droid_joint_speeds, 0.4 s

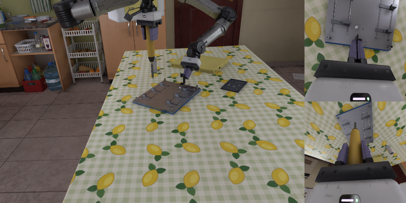R joints 81 39 -75 109 86 -100 -42, 491 -154 329, 0 1 -100, -93 -37 0, 31. L joints 46 48 -92 116 30 -31 24, 397 95 59, 33 -62 -72, -88 -47 0, 1. Torso joints 387. Base. Camera 1434 -613 571, -80 38 -47, 46 89 -6

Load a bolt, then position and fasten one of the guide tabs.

[0.00, 0.00, 0.00, 0.00, 0.00, 0.00, 0.00, 1.00, -0.01, 0.00, -0.01, -0.03, 0.00, 0.02, -0.01, 1.00, 0.000, 0.000, 0.000, 0.000]
